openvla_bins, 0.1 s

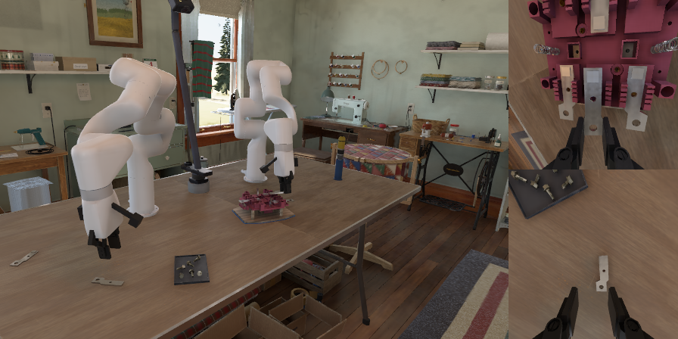R -386 202 972, 5 93 37, -18 37 -91, 40. L 129 72 1509, 5 99 9, -41 -6 91, 23. Camera 1345, 3 -96 -28

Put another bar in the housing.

124 136 127 123 124 131 114 128 128 128 128 128 128 27
